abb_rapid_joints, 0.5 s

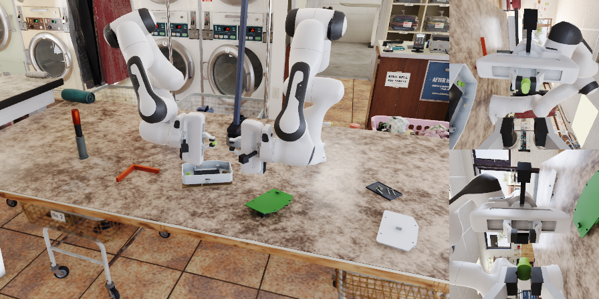R joints -23 29 54 131 104 55 -71, 491 47 231, 1 100 -5, 5 -5 -100, 12. L joints 0 13 3 141 93 88 -65, 488 129 229, 0 -100 -1, 0 -1 100, 20. Camera 1659 476 808, -85 -28 -44, -31 95 0
T_ROB_R: MoveAbsJ [-23.4,29.1,53.9,130.9,103.9,54.9,-71.5], vmax, fine, tool0;
T_ROB_R: g_MoveTo 12.3;
T_ROB_L: MoveAbsJ [0.2,13.5,3.3,141.3,92.8,87.6,-64.8], vmax, fine, tool0;
T_ROB_L: g_MoveTo 19.6;

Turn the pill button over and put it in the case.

T_ROB_R: MoveAbsJ [-10.4,23.7,51.0,123.8,95.0,34.7,-82.3], vmax, fine, tool0;
T_ROB_R: g_MoveTo 8.0;
T_ROB_L: MoveAbsJ [-1.0,5.5,-1.6,140.5,74.4,72.5,-58.9], vmax, fine, tool0;
